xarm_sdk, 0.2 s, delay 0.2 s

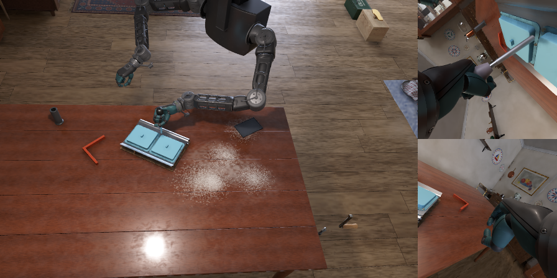R 619 -261 149, 42 0 -91, 91 0 42, 3, tips 17 34 106, 18 60 108, 6 43 74, -10 40 66. L 698 109 192, 90 43 -6, -43 90 6, 0, tips 36 -63 103, 20 -35 71, 6 -34 70, -9 -31 65. Base. Camera 1318 882 1419, -49 -35 -80, -66 74 8
right.set_servo_cartesian([619.1, -261.0, 149.3, 155.0, -0.2, 90.0])
right.set_gripper_position(23)
right.move_thumb(17.3, 34.2, 106.2)
right.move_index(18.2, 60.1, 107.9)
right.move_middle(6.3, 43.5, 73.9)
right.move_ring(-9.9, 40.5, 66.1)
left.set_servo_cartesian([697.6, 108.9, 192.4, 135.7, 85.4, 161.1])
left.set_gripper_position(0)
left.move_thumb(35.7, -62.6, 102.9)
left.move_index(19.7, -35.0, 71.3)
left.move_middle(6.0, -33.7, 70.4)
left.move_ring(-9.0, -30.6, 64.9)
base.move(0.0, 0.0, 0.0)

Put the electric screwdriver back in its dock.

right.set_servo_cartesian([619.6, -260.9, 149.4, 155.0, -0.2, 90.0])
right.set_gripper_position(22)
right.move_thumb(17.4, 34.9, 106.5)
right.move_index(18.0, 59.4, 108.0)
right.move_middle(6.3, 43.5, 74.0)
right.move_ring(-9.9, 40.5, 66.2)
left.set_servo_cartesian([698.3, 108.6, 200.2, 138.5, 85.3, 163.9])
left.move_thumb(34.1, -65.2, 101.6)
left.move_index(20.7, -44.1, 56.4)
left.move_middle(5.1, -44.7, 59.5)
left.move_ring(-9.1, -40.6, 52.9)
